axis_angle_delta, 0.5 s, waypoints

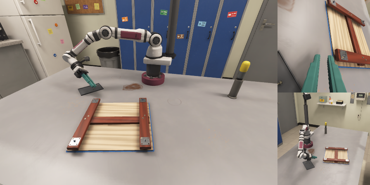R 292 -310 70, 28 77 -58, 85 9 53, 15. Camera 867 158 434, -81 -26 -52, -29 96 -2

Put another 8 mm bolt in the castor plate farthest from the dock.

position: -3.3 -1.9 -0.4; rotation: -0.40 -0.40 0.82 36.4; gripper: 1.4
